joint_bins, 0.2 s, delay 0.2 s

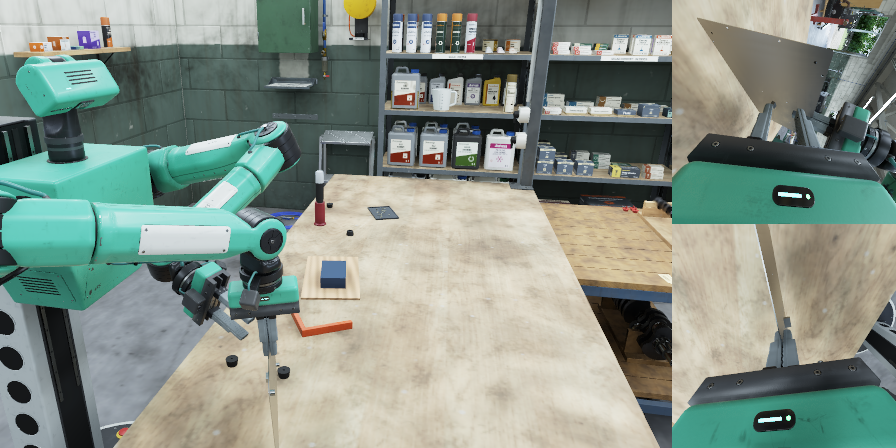R joints 123 44 -123 105 -71 73 123, 579 -240 211, 4 3 -100, -94 -32 -5, 1. L joints 106 -6 -110 115 32 -85 27, 508 -179 209, 86 -29 -43, 40 -14 90, 34. Torso joints 554. Base. Camera 850 -977 720, -19 92 -35, 98 21 0

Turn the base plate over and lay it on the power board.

127 121 129 117 145 140 143 0 128 128 128 128 128 128 128 78 128 128 128 128
